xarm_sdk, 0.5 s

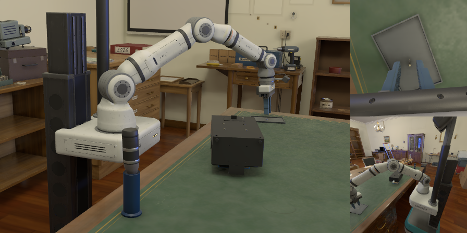R 557 501 43, 10 -1 -99, -10 -100 0, 27. Base. Camera 771 -1409 461, -31 92 -24, 94 33 3
arm.set_servo_cartesian([557.1, 501.4, 42.6, -179.8, -6.0, -5.5])
arm.set_gripper_position(209)
base.move(0.0, 0.0, 0.0)

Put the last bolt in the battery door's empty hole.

arm.set_servo_cartesian([549.6, 501.1, 34.6, -179.8, -6.0, -7.5])
arm.set_gripper_position(108)
base.move(-0.1, 0.0, 0.0)
